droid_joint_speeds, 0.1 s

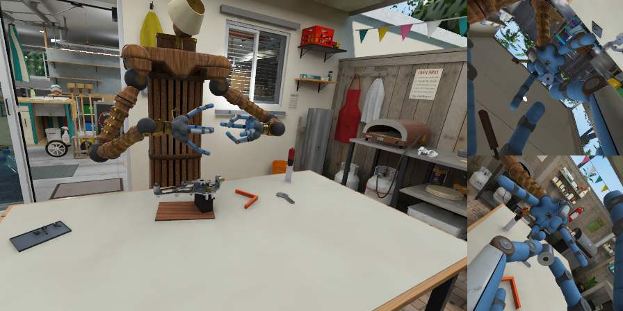R joints 71 30 -92 129 98 -57 39, 479 79 344, -1 100 -4, 100 1 3, 20, tips 0 -19 179, 116 0 177, 0 20 179, -116 0 177. L joints 93 62 -102 121 147 -61 -84, 478 181 351, -1 -100 0, -1 0 -100, 17, tips 0 23 175, 135 0 167, 0 -14 171, -141 0 162. Torso joints 339. Base. Camera 1549 -221 540, -89 36 -27, 36 93 7

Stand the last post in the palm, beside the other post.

[-0.28, 0.00, 0.07, -0.03, -0.11, 0.16, 0.16, 0.98, 0.000, 0.000, 0.000, 0.000, 0.000, 0.000, 0.000, 0.000, 0.000, 0.000, 0.000, 0.000, 0.00, 0.00, 0.00, 0.01, 0.00, 0.01, 0.00, 0.78, 0.000, 0.000, 0.000, 0.000, 0.000, 0.000, 0.000, 0.000, 0.000, -0.006, 0.000, -0.011, 0.001, 0.000, 0.000, 0.00]
